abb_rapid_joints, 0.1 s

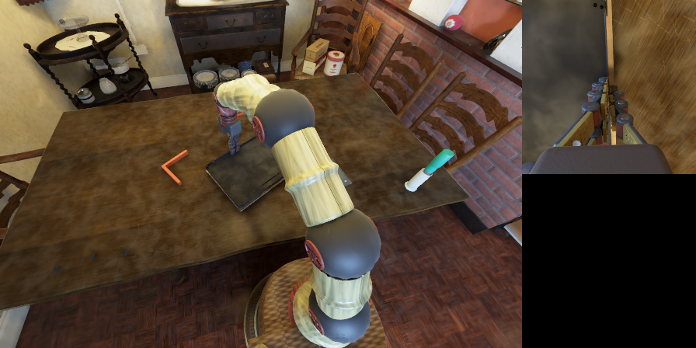R joints -13 24 32 65 0 58 -104, 698 153 811, 1 0 -100, 89 46 1, 0. Torso joints 43. Base. Camera 49 177 1524, 56 -13 -82, -22 -97 0
MoveAbsJ [-12.8,24.0,32.2,64.5,0.2,58.4,-104.3], vmax, fine, tool0;
g_MoveTo 0.0;
Set_torso [43.3];
Set_base [0.0,0.0,0.0];

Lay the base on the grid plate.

MoveAbsJ [-12.8,23.8,32.4,64.8,0.4,58.1,-104.5], vmax, fine, tool0;
Set_base [0.0,-0.1,0.0];
